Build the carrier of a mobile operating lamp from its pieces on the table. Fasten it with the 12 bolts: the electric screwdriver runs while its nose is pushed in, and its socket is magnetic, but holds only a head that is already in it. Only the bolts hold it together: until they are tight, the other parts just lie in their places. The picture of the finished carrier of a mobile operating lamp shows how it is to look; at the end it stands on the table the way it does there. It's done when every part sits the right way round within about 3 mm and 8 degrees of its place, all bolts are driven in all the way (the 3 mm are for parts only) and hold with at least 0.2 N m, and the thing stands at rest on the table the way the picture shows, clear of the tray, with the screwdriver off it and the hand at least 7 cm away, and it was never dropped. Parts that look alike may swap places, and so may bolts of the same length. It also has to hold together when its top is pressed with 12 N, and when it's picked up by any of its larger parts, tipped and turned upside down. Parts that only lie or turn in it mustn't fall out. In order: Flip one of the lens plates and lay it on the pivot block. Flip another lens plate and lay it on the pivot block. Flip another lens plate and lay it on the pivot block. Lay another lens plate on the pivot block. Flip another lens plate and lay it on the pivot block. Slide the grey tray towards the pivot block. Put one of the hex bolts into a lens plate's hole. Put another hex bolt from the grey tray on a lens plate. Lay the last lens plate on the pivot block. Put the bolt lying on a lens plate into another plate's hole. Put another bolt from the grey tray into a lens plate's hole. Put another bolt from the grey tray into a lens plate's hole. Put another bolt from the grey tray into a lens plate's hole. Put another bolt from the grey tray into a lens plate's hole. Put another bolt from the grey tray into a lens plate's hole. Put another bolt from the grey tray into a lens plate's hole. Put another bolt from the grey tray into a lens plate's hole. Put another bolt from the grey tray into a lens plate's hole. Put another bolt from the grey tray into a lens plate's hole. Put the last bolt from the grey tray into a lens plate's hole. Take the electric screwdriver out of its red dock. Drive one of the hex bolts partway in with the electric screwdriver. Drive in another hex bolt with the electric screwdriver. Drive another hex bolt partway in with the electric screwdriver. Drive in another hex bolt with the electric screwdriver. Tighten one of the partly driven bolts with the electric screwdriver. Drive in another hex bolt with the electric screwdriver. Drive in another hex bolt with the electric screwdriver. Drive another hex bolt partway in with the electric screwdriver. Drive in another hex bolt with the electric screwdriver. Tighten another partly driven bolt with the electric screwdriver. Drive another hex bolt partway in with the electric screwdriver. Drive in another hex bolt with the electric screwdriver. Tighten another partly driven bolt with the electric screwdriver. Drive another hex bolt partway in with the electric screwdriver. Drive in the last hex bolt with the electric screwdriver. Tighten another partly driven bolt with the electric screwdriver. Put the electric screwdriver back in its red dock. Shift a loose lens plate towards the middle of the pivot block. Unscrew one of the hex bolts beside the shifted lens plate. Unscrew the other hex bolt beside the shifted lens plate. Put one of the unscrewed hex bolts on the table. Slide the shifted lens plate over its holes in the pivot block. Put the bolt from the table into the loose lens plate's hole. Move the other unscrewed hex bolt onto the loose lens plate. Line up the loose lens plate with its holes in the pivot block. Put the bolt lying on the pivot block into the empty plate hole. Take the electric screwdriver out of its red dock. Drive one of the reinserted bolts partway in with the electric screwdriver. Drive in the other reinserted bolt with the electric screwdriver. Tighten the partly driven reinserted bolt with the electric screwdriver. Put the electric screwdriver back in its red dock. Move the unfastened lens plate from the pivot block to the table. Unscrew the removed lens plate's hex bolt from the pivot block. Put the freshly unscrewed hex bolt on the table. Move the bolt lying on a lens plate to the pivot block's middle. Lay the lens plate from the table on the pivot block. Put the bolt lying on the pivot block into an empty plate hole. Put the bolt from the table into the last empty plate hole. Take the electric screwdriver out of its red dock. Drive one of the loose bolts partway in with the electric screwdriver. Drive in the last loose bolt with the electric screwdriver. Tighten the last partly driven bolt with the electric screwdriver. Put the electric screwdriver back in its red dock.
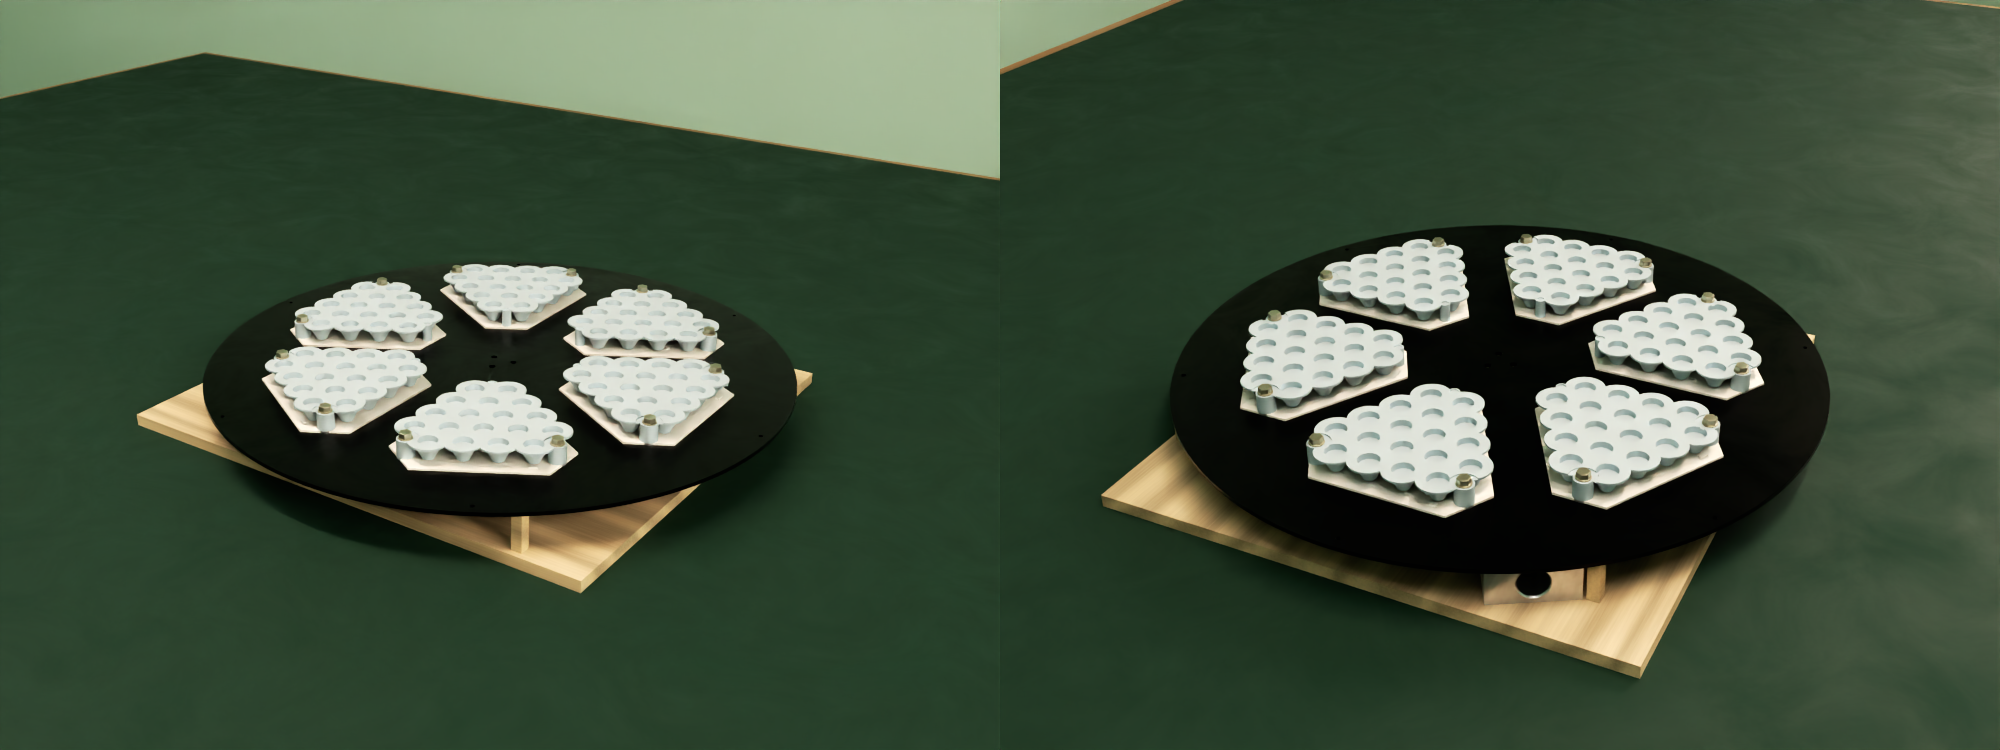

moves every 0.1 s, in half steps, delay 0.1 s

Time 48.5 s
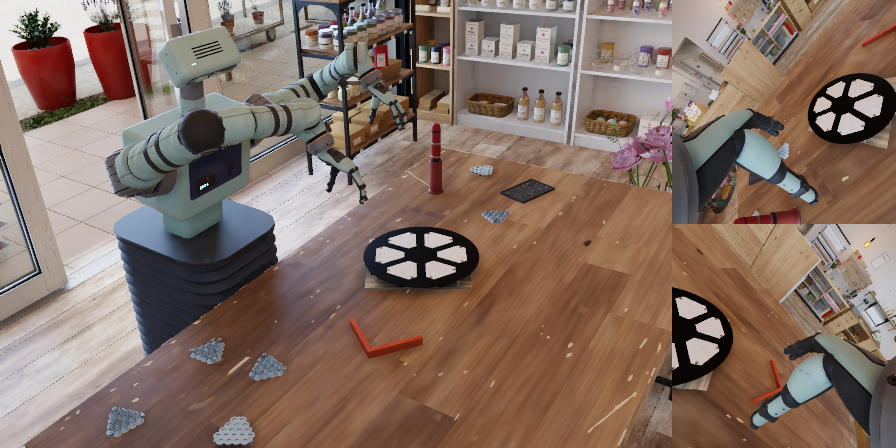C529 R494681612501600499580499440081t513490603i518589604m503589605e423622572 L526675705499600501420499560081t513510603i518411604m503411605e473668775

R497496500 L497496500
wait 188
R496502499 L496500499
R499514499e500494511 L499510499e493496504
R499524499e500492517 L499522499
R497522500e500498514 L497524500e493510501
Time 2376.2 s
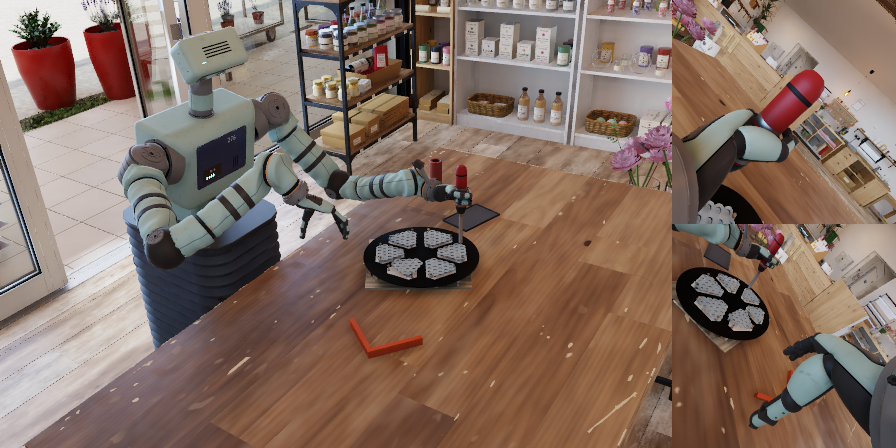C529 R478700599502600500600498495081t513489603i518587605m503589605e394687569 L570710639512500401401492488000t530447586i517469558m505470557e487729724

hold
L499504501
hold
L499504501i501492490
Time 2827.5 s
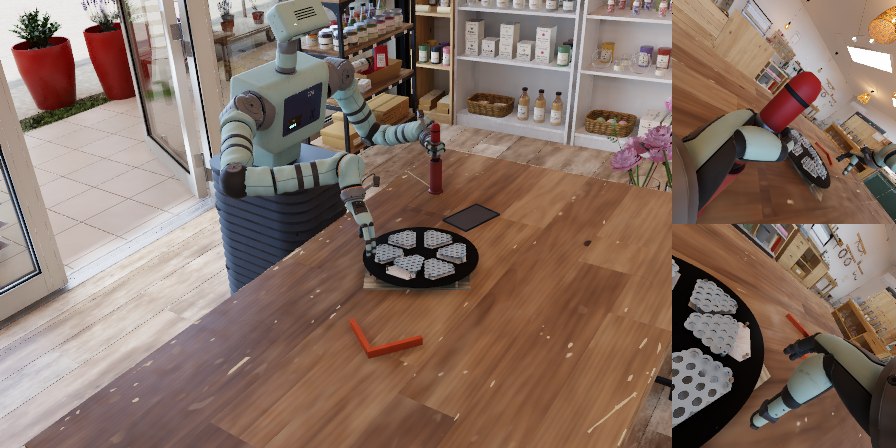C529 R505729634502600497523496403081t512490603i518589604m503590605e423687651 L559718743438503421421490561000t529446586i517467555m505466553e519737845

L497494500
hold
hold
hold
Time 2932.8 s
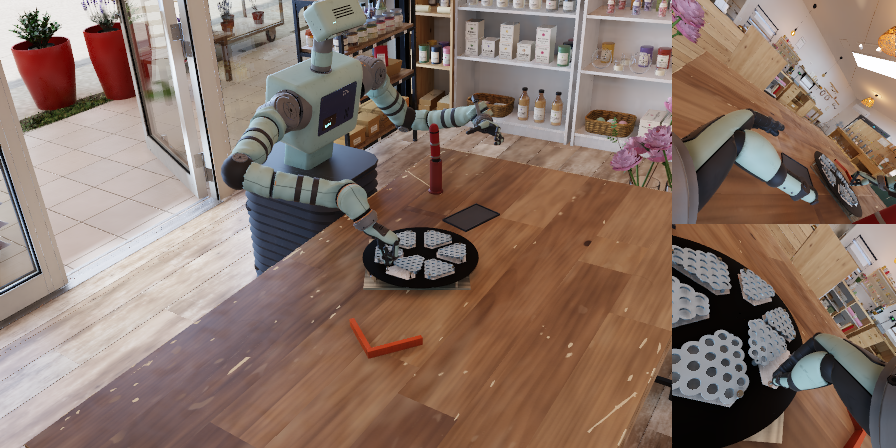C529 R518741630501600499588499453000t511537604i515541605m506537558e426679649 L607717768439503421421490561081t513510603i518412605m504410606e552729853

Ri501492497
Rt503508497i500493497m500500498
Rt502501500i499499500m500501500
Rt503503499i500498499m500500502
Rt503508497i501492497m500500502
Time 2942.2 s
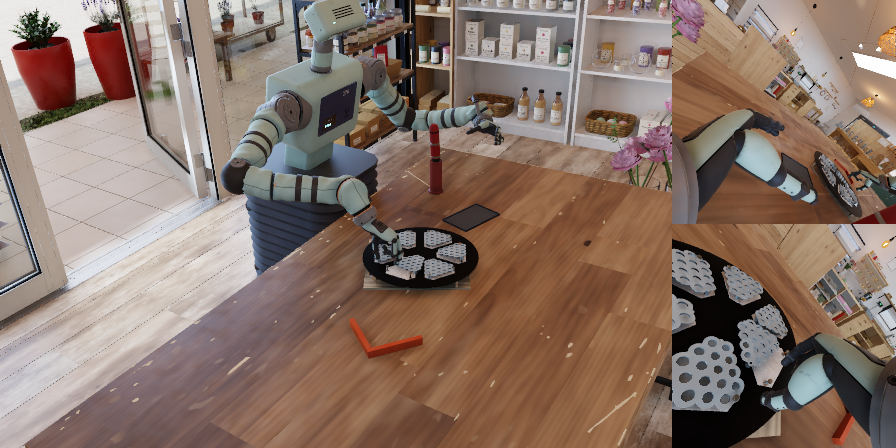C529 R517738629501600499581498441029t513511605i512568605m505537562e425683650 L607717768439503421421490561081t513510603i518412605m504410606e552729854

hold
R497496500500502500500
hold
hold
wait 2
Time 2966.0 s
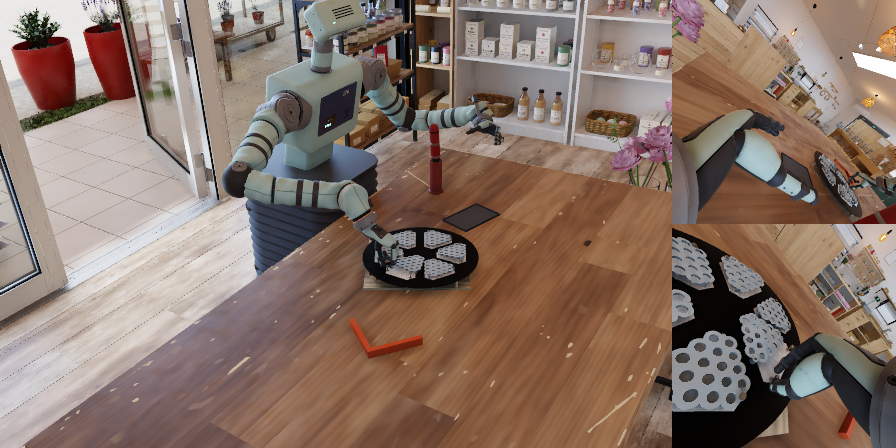C529 R517742629501600499580498439003t513528605i514551606m505537563e425686650 L607717768439503421421490561081t513510603i518412605m504410606e552729854

Rt501509498i501490498
Rt498508498i501491498
Ri501492498
Rt498505499
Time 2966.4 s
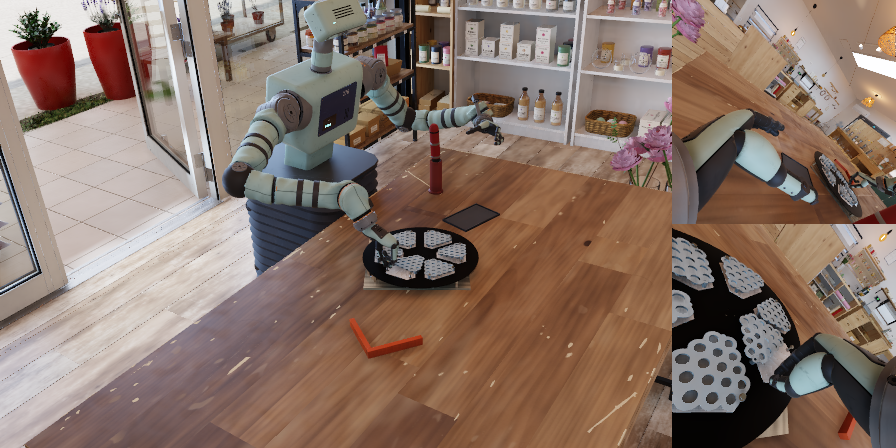C529 R517742629501600499580498439000t514534603i514546605m505537563e425686650 L608717768439503421421490561081t513510603i518412605m504410606e552729854

hold
Rt499506499i502493498
Rt498506499
Ri502493498
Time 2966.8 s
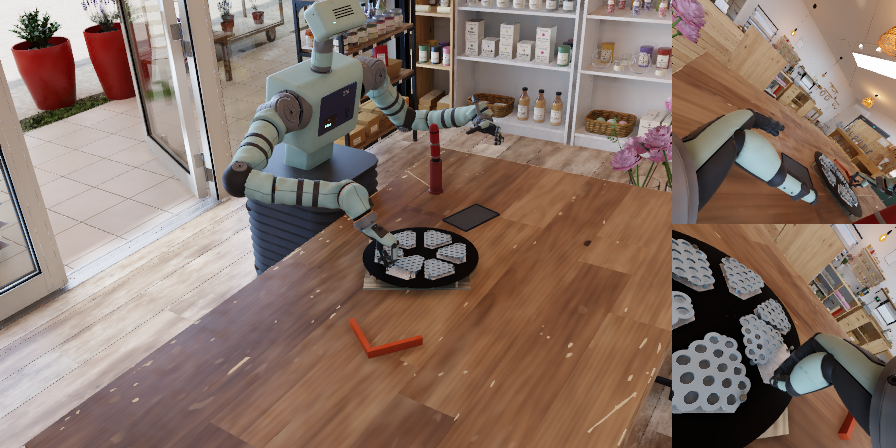C529 R517742629501600499580498439000t513534604i515545606m505537563e425686650 L608717768439503421421490561081t513510603i518412605m504410606e552729854

Rt498507498i502494498
hold
Rt495500500i502502501
Rt494498500i504505501
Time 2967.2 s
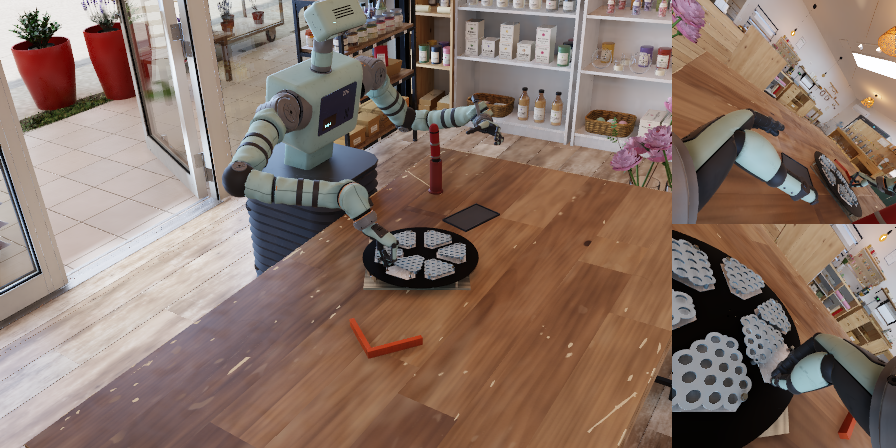C529 R517742630501600499580498439000t512535604i517541604m505537563e425686650 L607717768439503421421490561081t513510603i518412605m504410606e552729853

Rt492497500i505506501
Rt496497499i503506500
Rt501496500i498506501
Rt507495500i494505500
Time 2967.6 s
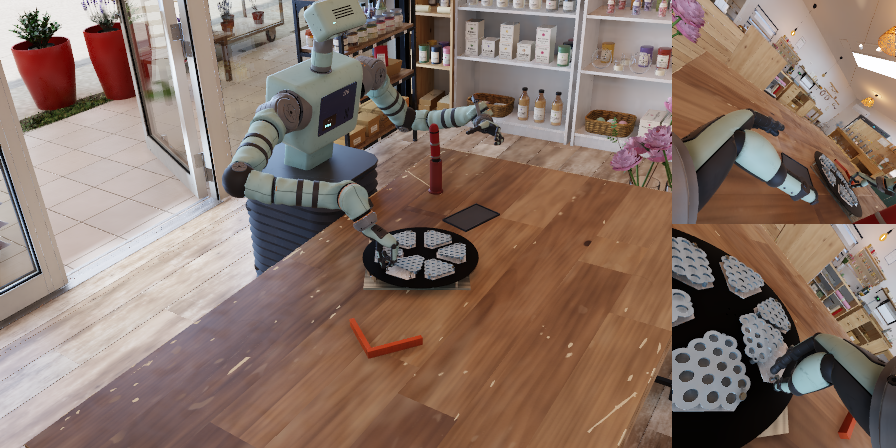C529 R517742629501600499579499439000t505532604i521547605m505537563e425686650 L608717768439503421421490561081t513510603i518412605m504410606e552729853

Rt509496500i492503500
R499496501t508499500i495500500
Rt504504499i498496499
Rt501508499i500492499
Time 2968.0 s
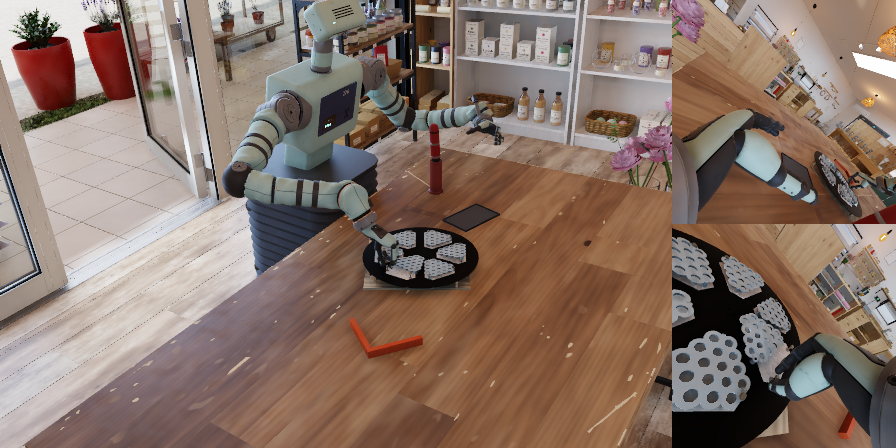C529 R517742629501600499580498439002t514528604i514550606m505537563e425686650 L607717768439503421421490561081t513510603i518412605m504410606e552729854

Rt500510498i501490498
Rt498507499
hold
hold
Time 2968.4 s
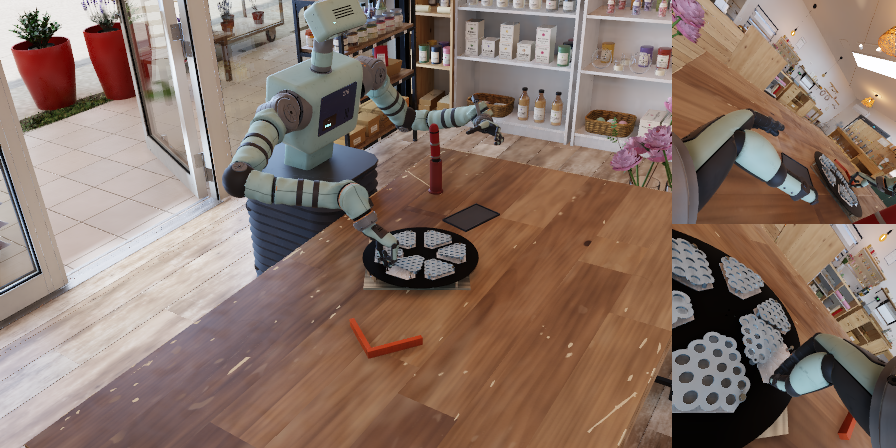C529 R517742629501600499580498439000t514534604i514546606m505537563e425686650 L608717768439503421421490561081t513510603i518412605m504410606e552729854

hold
Ri502493498
Rt498505498
hold
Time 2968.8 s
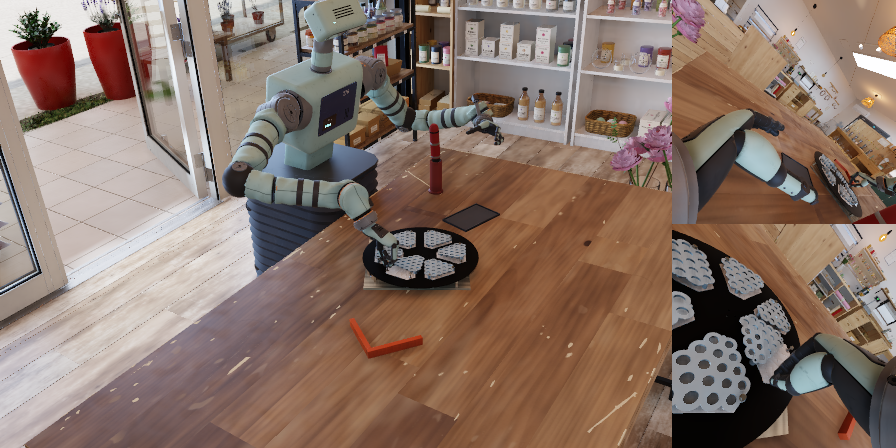C529 R517742629501600499580498439000t513534604i514545606m505537563e425686650 L608717768439503421421490561081t513510603i518412605m504410606e552729854

Rt498506498
Ri501494498
Rt497497500i502503500
Rt495494501i503508501
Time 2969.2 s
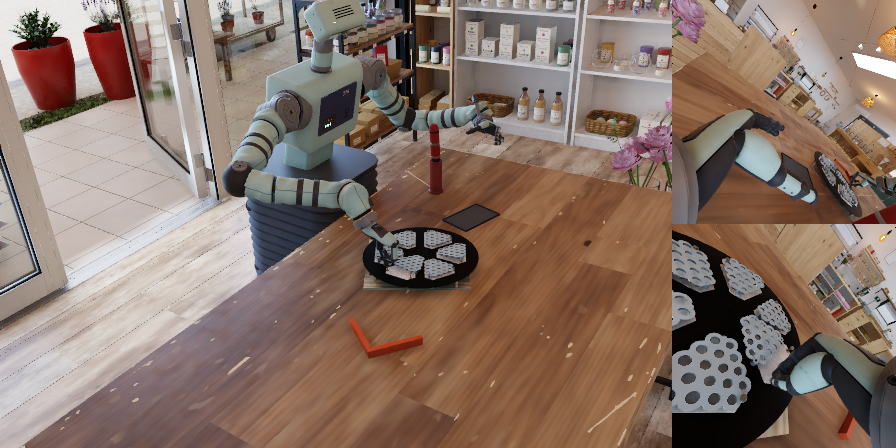C529 R517742630501600499580498439000t512535604i516541605m505537563e425686650 L608717768439503421421490561081t513510603i518412605m504410606e552729853

Rt496494500
Rt499495500i500507501
Rt504497500i497504500
Rt506498500i495502500
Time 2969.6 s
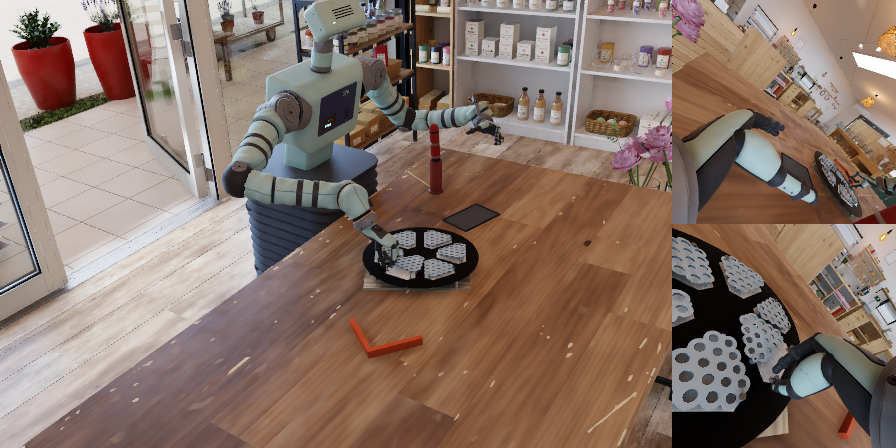C529 R517742629501600499579498439001t509529604i518549606m505537563e425686650 L608717768439503421421490561081t513510603i518412605m504410606e552729853

Rt505500500i496500500
Rt503503500i498497500
Rt501507499i500493499
Rt500509498i501490498
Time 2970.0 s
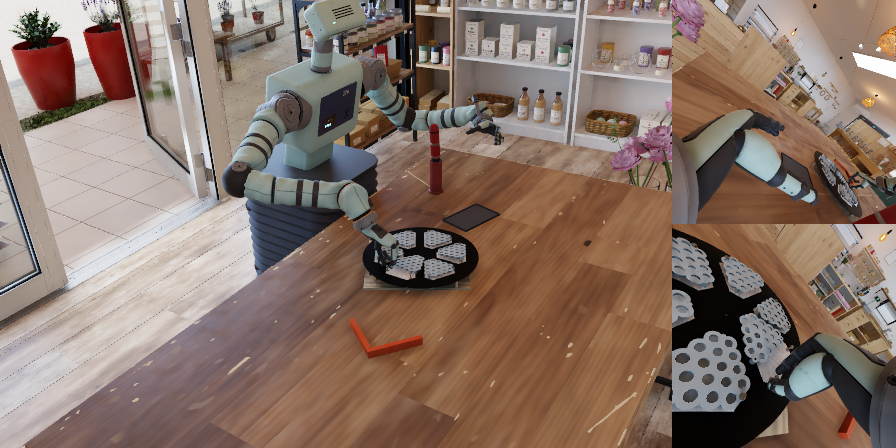C529 R517742629501600499579498439001t514529604i513549606m505537563e425686650 L607717768439503421421490561081t513510603i518412605m504410606e552729854

Rt498508498i501491498
hold
hold
hold
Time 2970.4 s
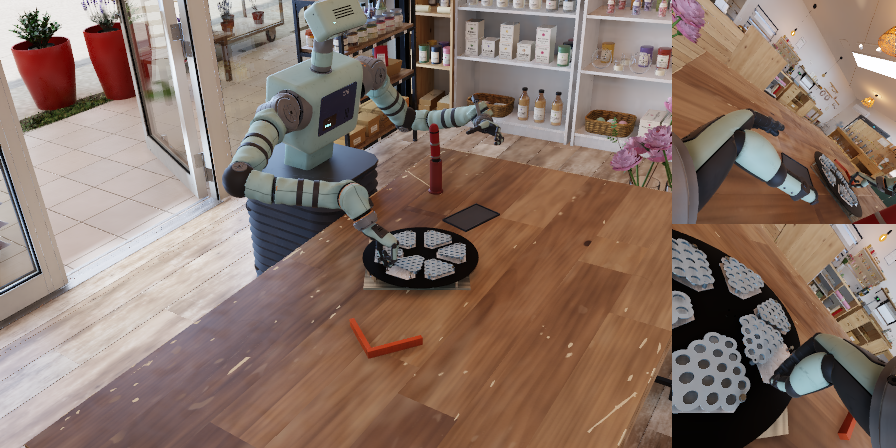C529 R517742629501600499580498439000t513534603i514546605m505537563e425686650 L608717768439503421421490561081t513510603i518412605m504410606e552729854

hold
Ri501494498
hold
hold
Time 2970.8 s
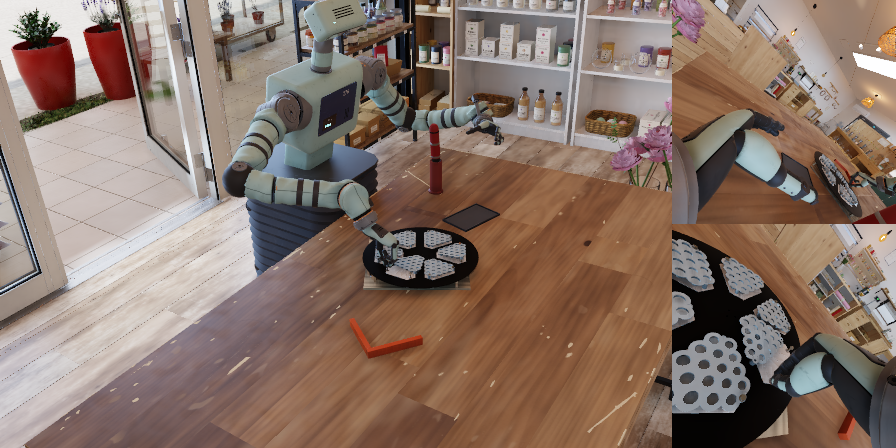C529 R517742629501600499580498439000t513535603i514545605m505537563e425686650 L608717768439503421421490561081t513510603i518412605m504410606e552729854

Rt499504499i502494498
Rt499497501i501501500
Rt498494501i501504500
Rt498493501i500506500
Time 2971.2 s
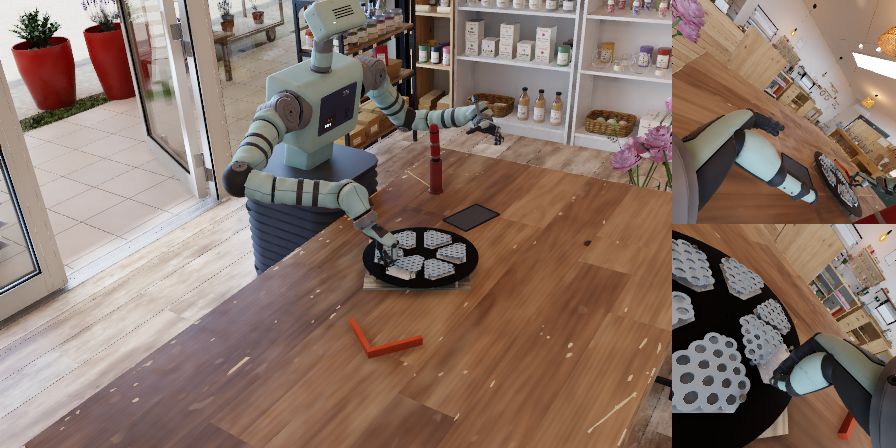C529 R517742629501600499580498439000t513533604i515546606m505537563e425686650 L608717768439503421421490561081t513510603i518412605m504410606e552729853

R497498500t499495500
R499496501t501497500i499503500
Rt503499500i498501500
hold
